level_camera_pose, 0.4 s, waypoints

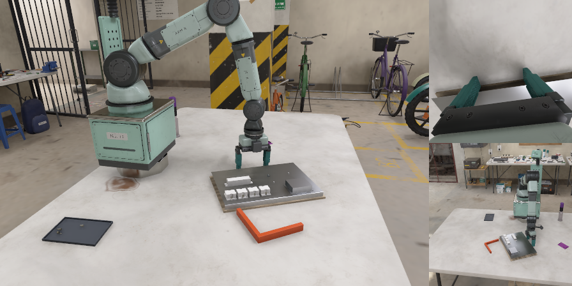R 127 496 986, -1 100 1, 98 1 20, 94. Camera 1271, -1 37 93, 100 2 0
R532624496499600501598501520094

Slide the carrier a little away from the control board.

R531616496499600500599501517094
